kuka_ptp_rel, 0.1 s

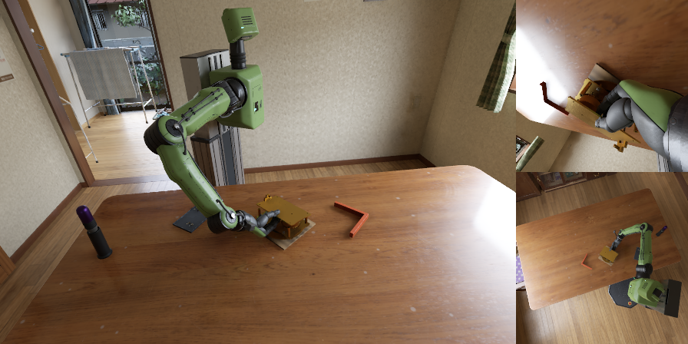R joints -54 95 92 50 -138, 364 -345 843, 34 94 7, 5 6 -100, 0, tips 15 41 125, 24 54 126, 7 54 125, -10 43 56. Torso joints 628. Base. Camera 671 -997 1440, -42 75 -51, 89 46 -6

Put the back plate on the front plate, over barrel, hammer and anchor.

PTP_REL {A1 0.10, A2 0.02, A3 0.03, A4 0.09, A5 0.10}
SET_torso({t1 -3.9})
